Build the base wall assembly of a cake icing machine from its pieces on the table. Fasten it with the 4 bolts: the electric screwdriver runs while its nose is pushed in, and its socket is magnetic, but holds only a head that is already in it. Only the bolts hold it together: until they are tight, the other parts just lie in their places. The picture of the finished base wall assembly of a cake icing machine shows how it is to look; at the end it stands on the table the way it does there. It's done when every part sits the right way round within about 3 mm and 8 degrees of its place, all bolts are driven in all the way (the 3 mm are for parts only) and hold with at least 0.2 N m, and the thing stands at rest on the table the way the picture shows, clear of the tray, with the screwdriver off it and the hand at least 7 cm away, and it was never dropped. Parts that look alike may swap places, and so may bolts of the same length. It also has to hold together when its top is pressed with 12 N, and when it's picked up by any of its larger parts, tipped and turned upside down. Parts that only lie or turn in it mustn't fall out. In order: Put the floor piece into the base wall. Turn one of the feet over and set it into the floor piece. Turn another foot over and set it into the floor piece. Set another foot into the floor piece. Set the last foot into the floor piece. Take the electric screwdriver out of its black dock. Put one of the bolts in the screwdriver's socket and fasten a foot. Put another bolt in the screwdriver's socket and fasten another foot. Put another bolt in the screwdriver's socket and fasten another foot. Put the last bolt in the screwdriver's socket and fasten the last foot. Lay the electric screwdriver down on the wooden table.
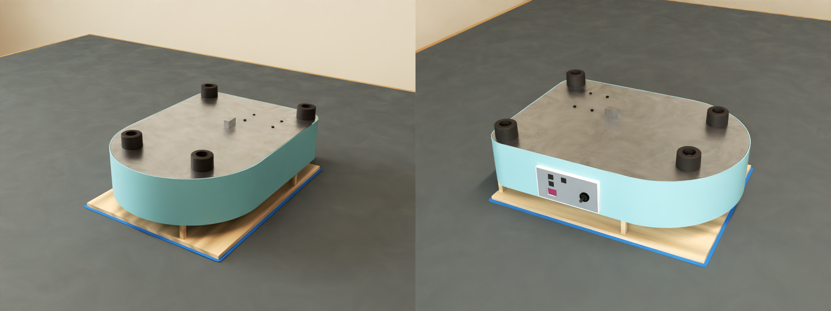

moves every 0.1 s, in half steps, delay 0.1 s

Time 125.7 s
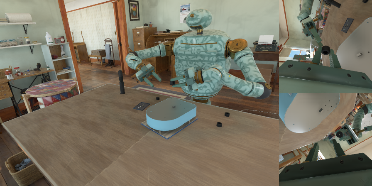C522 R519580473555547432582455536046e482555583 L540578468413532539531595491026e653591452

R485528533535514500500 L501524530475500472500
R488528535534514498500 L501522530473500472500
R492528538534514498500 L504522534473502474500
R492530540536514498500 L504522534473502474500
R495530543536516498500 L505522532473500472500
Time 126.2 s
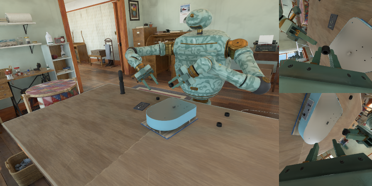C522 R515589483547568444584447505046e481546586 L540585477427562526554578468026e643580446

R497530545534516498500e501470504 L505524532475500472500
R500528547535514500500 L505526532475500472500
R502528550535514500500 L505526532475500472500
R505532554534514498500 L507526531473500472500
R506532558536514498500 L508526533473500472500
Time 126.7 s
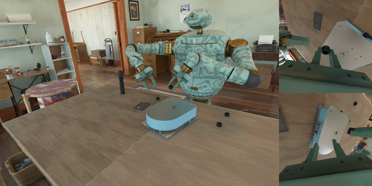C522 R515597496541583462582448476046e481540587 L541592485445583509571552453026e628569445

R508532558536514498500 L510524537475500472500
R510532557534514498500 L512524536475500472500
R510532561534514498500 L512526535473500472500
R512532563536516498500 L510528533473500472500
R515532566536516498500 L510528533475500474500
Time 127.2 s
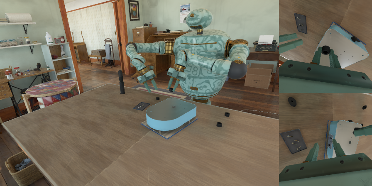C522 R517606512539591485576459450046e481538589 L543599495468594487580520444026e609557451

R516532570534514498500 L509532531480502477500e440478540
R518532574534514498500e501494504 L506540521487502484500
R523534575536514498500 L502546512493500493500
R523532575536514498500 L501542504
R523532577534514498500e498514511 L502532500
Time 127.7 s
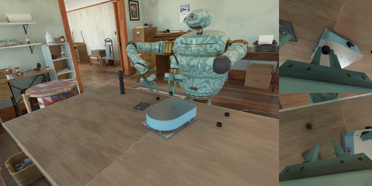C522 R522615531540591509567477430046e481537590 L544610500482595474582500442026e601557458

R525532579534514498500e498522514 L500518500
R525536575534514498500
R522542561526512500500e499534508
R517548542518508499500
R508544521
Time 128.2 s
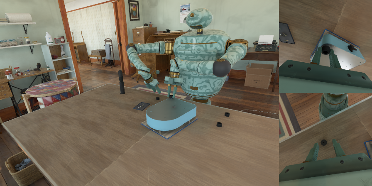C522 R528625549544585528557497418046e481545593 L544613500481595474582500442026e601559458

R503534506
R502518502
R500506500500500502500
hold
R500498500500500500500
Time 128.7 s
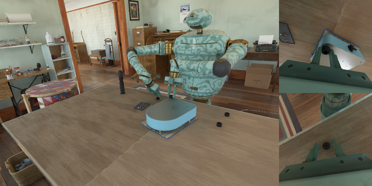C522 R528631551544585530557499418046e481548592 L544613500481595474582500442026e601559458

hold
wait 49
R500506500 L502502500
R500516502500500502500 L502504500
R500522502 L502506500
R500524502500500502500 L500506500
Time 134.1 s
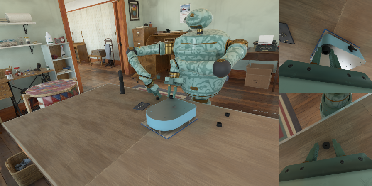C522 R528633551544585530557500418046e481549591 L544614500481595474582500442026e601560458

R502518500 L500504500
hold
hold
R500498502500500500460 L502500500500500498516
R500498502500500500460
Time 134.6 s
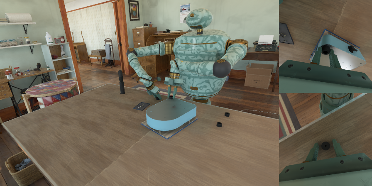C522 R528636551543585530557500418046e481550590 L544615500481595474582500442026e601560458

R500500500500500500460 L500500500500500500500
R500500500
L500498502
L500490500
L500480500
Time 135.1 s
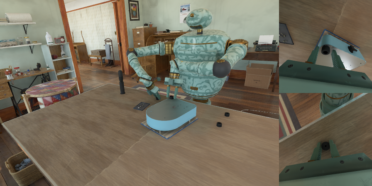C522 R528636551543585530557500418026e481550590 L544614500482595474582500442042e601560458

L502466500
L502454502e497470494
R500490500 L500454500
R500478500 L500464500
R502472500 L500478502
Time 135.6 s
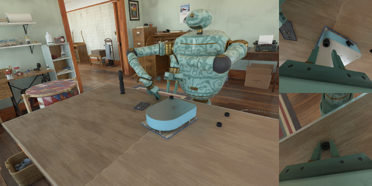C522 R528634551543585530557500418026e481549591 L544604500482595474582500442042e600552458

R502472500
R502480500
hold
hold
R500498502
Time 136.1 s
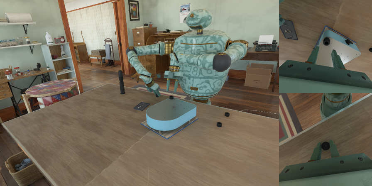C522 R528630551543585530557500418026e481547592 L544603500482595474582500442042e600552458

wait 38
R500494500 L500496498502500502504
R500480500 L497490492507500503500
R498464490494496501500 L491480485511500506500
R493450471486494502500 L484470478518500509500
R490446453478490502500 L481462471524500510500
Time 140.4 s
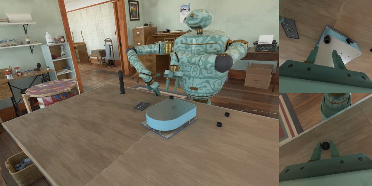C522 R528625549542586528558498419026e481544593 L543600498479596480582506442046e604553454

R486452440472486501500 L479458469526500512500
R485458434468486501500 L479456471529500513500
R487458433464486502500 L484458474529500513500
R489456435464486502500 L486458476527500514500
R489458437464486500500 L486460476527500514500
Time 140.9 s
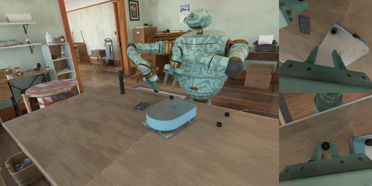C522 R524614534539591511567480428026e481541593 L538590491470595502580526446046e613557449

R490460439464486500500 L484462476527500514500
R494458440464486502500 L486464478529500513500
R496454442464486502500 L489464482529500513500e522528496
R499454445464484502500 L493464481527500514500
R500454449466484502500 L493468483527500514500
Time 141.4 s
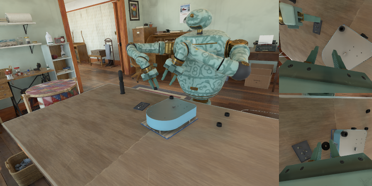C522 R522602516538591483576459450026e481540594 L534580484457586527575550457046e620564447

R504454451465486500500 L493468485529500513500
R506452452464486500500 L495470485529500513500
R505452457464486500500 L500470486527500514500
R508452460464486502500 L500470490527500514500
R510454462464486502500 L501472492529500513500
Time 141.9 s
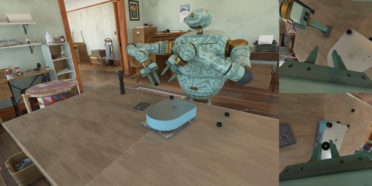C522 R522591505541583463581448474026e481541595 L533572480449573545568567470046e624568446

R512454464464486500500 L501476492529500513500
R517454467465486500500 L503478493529500513500
R519452470465486500500 L504478497529500513500
R522450472464484502500 L508480499529500513500
R520448474464484502500 L510482500527500514500
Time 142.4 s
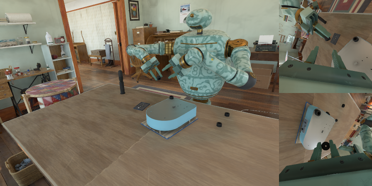C522 R526577494547567442584445505026e481544595 L534565477440550563558581492046e629577448

R522448476464486500500e500506500 L511482502527500514500
R523452480467488499500 L511484502529500513500
R517462483474490500500 L513486504529500513500
R512474488482492499500 L510488509526500512500
R507488495490496500500 L499492518520502511500
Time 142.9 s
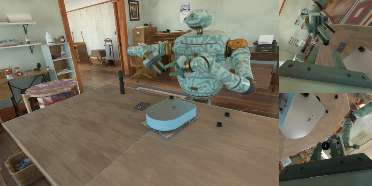C522 R531566488553550432582451528026e481546595 L536562477436527572549586511046e632585451

L490496524513502508500
L486500523
L488502516502500500500
hold
hold
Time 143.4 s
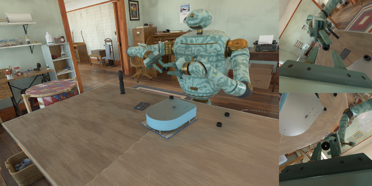C522 R532565488555547431582452532026e481547595 L534561482435516575545587520046e631590455

hold
R500498500
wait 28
L497498505
L490500512
L485502519500502500500
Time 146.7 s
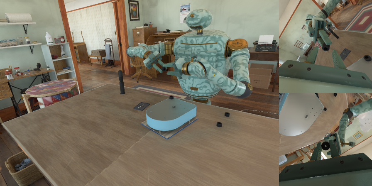C522 R532565487555547431582452532026e481547595 L533561483435516575545587520046e630590455

L484504523
L487504518498502502500
L494502511
L499500504500500500500
hold
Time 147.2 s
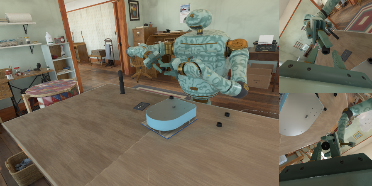C522 R532565488555547431582452532026e481547594 L530562487436516576544588519046e627591457

hold
L502498500500500500460
L502498500500500500460
L500500502500500500472
hold
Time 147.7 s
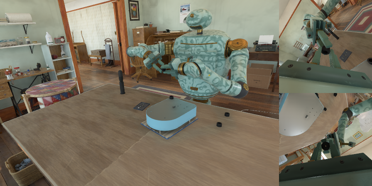C522 R532565488555547431582452532026e481547594 L530562487436516575545587519026e627591457

L500498502
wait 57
R502500502500500500518
hold
hold
R500498500
L502500500
hold
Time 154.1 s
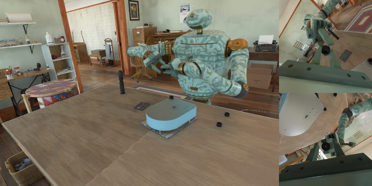C522 R532565488555547431582452532044e481547595 L530562487436516575545587519026e627591457

hold
R497494507
R490490514
R476484528500500502500 L507498493
R458480541501500504500 L515496483
R443492546502502514500 L525500478493498495500
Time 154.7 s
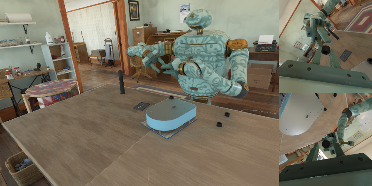C522 R529563490554548431582452532044e481546598 L531562486436516575545587519026e627591457

R430512542504506524500 L531510477484494488500
R425528535505508532500 L531520481477492484500
R422534529504508534500 L530526485474490478500
R421536527504508534500 L528530487472490476500
R421536527506510534500 L529532489470490477500
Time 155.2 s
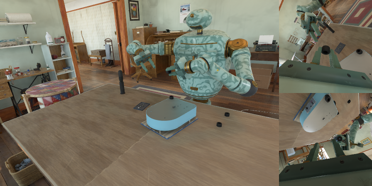C522 R509567501537561430593473526044e483546612 L539567480435537566555583508026e637584449

R425534527505510532500 L529532491470492477500
R427530526505508532500 L529532491470490477500
R441524522504506526500 L529532491472490476500
R462514514503506518500 L531532489472490476500
R481506507 L531534489472490476500
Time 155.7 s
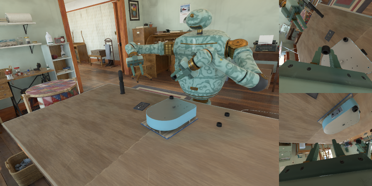C522 R491575508515570430598497519044e485546618 L546575478441566547572569493026e642574444

R494502503 L531534489472490476500
L532532487470490477500
L534530484470490477500
L534532486472490476500
L533534488472490476500
